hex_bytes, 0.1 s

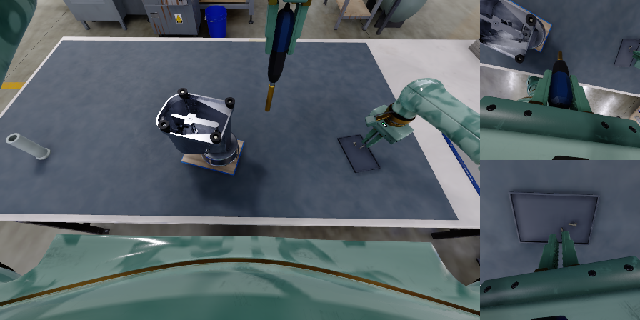R 448 537 352, 0 100 -1, -43 1 90, 9. L 70 190 328, 0 100 0, 100 0 -2, 28. Base. Head 1 62. Camera 1350, 0 89 46, 100 0 0

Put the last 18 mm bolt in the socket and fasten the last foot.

8047FE8327F47FE799EA4800800800800800800D6B800800800800800
